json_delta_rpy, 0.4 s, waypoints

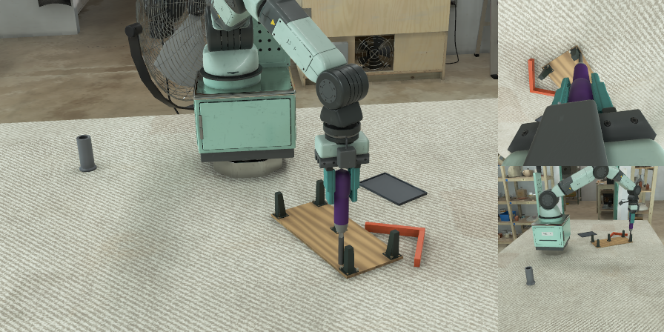R 560 178 180, 0 0 -100, 11 -99 0, 35. Camera 1819 -7 840, -91 0 -42, 3 100 -4

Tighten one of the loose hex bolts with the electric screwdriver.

{"arm": {"position": {"x": -0.2, "y": 0.0, "z": -4.9}, "rotation": {"roll": 0.0, "pitch": 0.0, "yaw": -0.1}, "grip": 0.00}}
